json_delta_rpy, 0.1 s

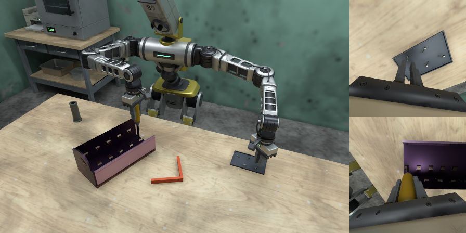R 443 -6 162, 0 0 -100, 98 -17 0, 31. L 422 555 36, 0 0 -100, -72 -70 0, 13. Base. Camera 1281 473 824, -77 -27 -58, -33 94 1

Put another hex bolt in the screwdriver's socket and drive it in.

{"right": {"grip": 0.00}, "left": {"position": {"x": 0.3, "y": 0.0, "z": -0.4}, "rotation": {"roll": 0.0, "pitch": 0.0, "yaw": 0.8}}}
